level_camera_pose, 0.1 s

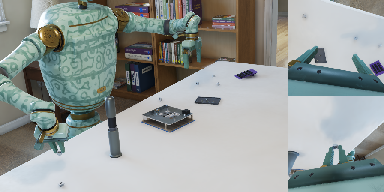R -364 668 1351, 4 89 45, -100 1 7, 16. L 200 561 1996, 0 100 0, 61 0 79, 110. Base. Camera 1476, -3 34 94, 100 8 0
R409667588504589545400501507016 L550640749500600500561500579110 B500500500

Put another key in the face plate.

R413658594501589545400501501013
